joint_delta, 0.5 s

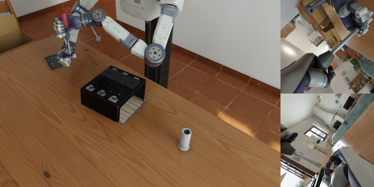R joints 25 40 -55 89 15 25 124, 543 -54 919, 0 99 17, 100 0 0, 0, tips 18 39 106, 19 51 107, 7 45 63, -10 43 56, -22 42 51. L joints 48 18 -59 114 2 -52 -51, 596 -64 1082, 100 0 -4, 1 98 20, 0, tips 35 -57 106, 20 -34 73, 5 -35 74, -9 -30 72, -21 -28 70. Torso joints 706. Base. Camera 1078 919 1611, -55 -50 -66, -67 74 0

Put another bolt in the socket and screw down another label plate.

R620509375412450633620500t500504498i501495497m500500500r500500500l500500500 L539548479490619601459500t499487493i500491483m500492477r499489475l499487474 B500500500
